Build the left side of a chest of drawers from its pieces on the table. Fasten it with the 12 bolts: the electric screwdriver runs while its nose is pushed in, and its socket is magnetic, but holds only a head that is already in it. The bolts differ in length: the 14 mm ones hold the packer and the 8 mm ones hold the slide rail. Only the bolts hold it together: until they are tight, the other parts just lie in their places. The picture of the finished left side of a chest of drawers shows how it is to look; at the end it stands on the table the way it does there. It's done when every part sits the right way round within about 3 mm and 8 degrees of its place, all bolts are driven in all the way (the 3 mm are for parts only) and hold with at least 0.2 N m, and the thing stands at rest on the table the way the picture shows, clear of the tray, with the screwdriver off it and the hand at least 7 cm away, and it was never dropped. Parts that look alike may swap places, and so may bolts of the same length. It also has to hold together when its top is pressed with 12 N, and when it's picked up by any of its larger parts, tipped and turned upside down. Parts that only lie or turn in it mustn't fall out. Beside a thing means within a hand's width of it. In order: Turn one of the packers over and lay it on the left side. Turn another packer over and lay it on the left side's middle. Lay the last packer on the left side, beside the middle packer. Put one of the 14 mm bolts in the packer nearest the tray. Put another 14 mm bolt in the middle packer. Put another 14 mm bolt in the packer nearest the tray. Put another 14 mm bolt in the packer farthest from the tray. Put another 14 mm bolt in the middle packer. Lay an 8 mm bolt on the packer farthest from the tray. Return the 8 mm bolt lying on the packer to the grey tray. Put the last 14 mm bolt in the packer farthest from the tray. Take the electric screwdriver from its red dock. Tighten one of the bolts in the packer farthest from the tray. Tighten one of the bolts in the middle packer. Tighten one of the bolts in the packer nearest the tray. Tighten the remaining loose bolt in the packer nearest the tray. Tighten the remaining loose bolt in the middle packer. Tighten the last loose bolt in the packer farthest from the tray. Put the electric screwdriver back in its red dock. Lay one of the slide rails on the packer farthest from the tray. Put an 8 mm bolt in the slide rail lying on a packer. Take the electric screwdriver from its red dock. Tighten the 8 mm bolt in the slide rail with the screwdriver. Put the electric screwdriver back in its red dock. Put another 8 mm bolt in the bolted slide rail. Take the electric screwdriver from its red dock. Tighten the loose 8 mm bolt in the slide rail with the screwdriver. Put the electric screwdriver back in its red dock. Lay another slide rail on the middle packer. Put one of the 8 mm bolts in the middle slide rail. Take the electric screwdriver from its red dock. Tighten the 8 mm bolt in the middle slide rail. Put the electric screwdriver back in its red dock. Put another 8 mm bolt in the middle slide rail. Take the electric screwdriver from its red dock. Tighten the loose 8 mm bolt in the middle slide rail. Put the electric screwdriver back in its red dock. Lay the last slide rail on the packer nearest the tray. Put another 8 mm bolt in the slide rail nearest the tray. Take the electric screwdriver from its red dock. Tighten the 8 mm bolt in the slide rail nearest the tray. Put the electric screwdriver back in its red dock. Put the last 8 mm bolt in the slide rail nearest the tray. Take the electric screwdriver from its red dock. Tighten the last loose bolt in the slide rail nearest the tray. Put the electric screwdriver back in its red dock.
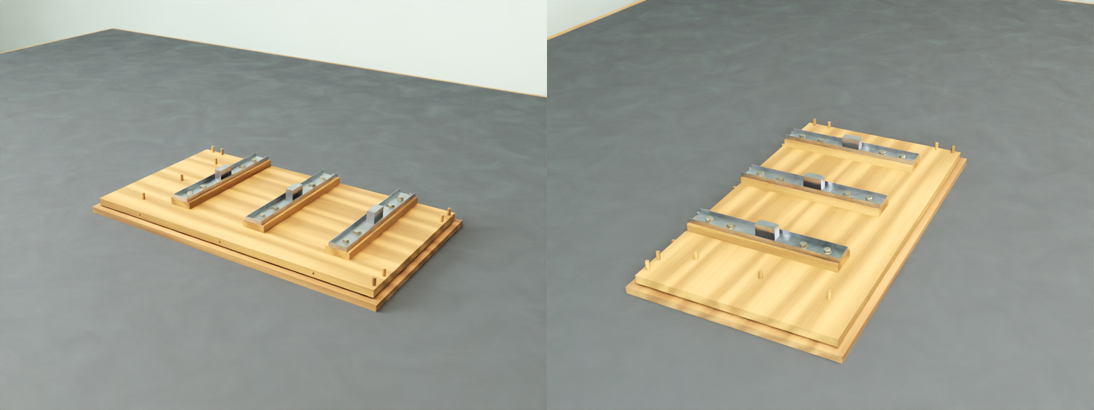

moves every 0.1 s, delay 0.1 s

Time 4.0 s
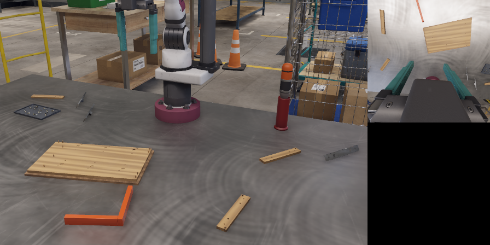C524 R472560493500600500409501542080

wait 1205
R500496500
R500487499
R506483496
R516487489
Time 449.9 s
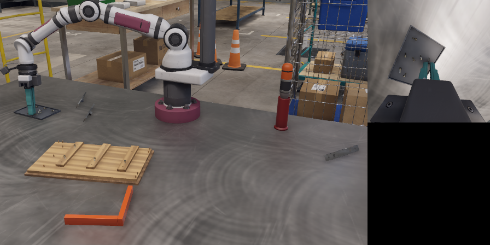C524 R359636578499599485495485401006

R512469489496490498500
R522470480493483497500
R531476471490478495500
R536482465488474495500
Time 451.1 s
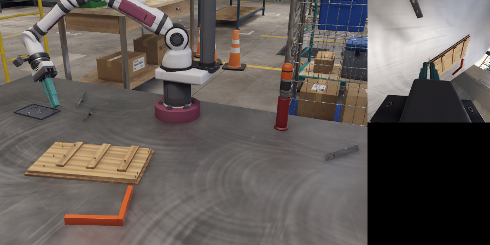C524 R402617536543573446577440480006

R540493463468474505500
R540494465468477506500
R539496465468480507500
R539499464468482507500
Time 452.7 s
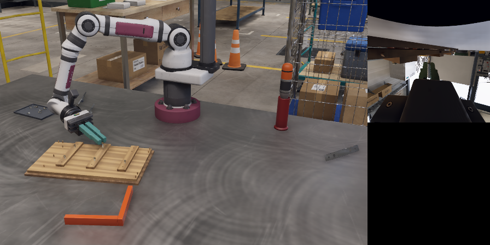C524 R441629500569520430572495570006

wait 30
R499500500
R499501499
R500502499
R501502499
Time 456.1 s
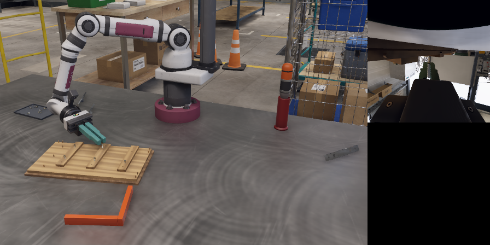C524 R441629500569520430572495570006

R501502500
R500502500
R500502500
R500502500
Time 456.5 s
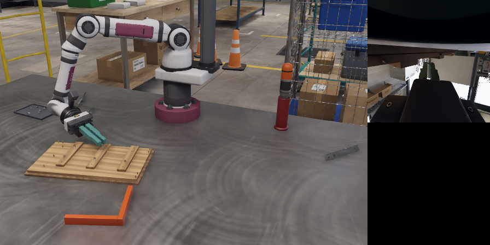C524 R441630500569520430572495570006

R500502500
R499502500
R499502500
R499502500
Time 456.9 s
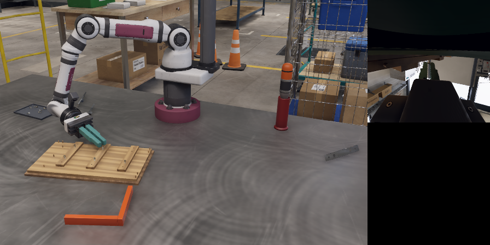C524 R441631500569519430572495570006

R499502500
hold
R500501500
hold
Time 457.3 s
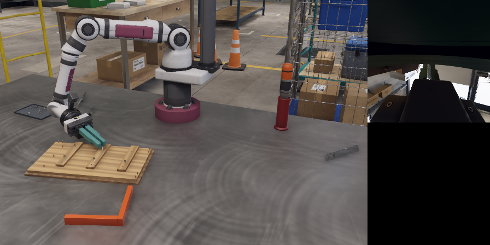C524 R440632500569520430572495570006

hold
hold
hold
hold
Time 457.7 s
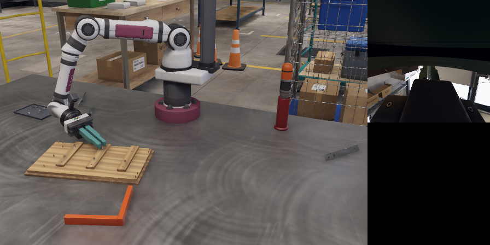C524 R440632500569520430572495570006

hold
hold
hold
hold
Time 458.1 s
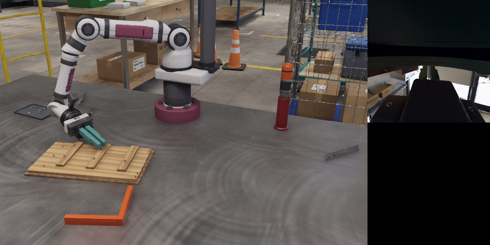C524 R440632500569520430572495570006

hold
hold
hold
hold
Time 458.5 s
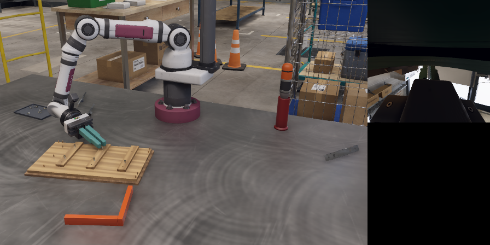C524 R440632500569520430572495570006

R500499500500500500514
R500499500500500500504
R500500500
hold
